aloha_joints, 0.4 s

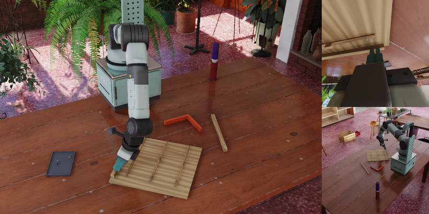R joints 15 64 -5 84 -24 46 -44, 458 -265 52, -28 -29 -92, 72 -70 0, 6. Camera 1553 -698 1068, -73 42 -54, 48 88 2
[0.267, 1.109, -0.079, 1.472, -0.413, 0.800, -0.775, 0.06]

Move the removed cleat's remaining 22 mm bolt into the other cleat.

[0.276, 1.095, -0.074, 1.492, -0.412, 0.777, -0.782, 0.00]
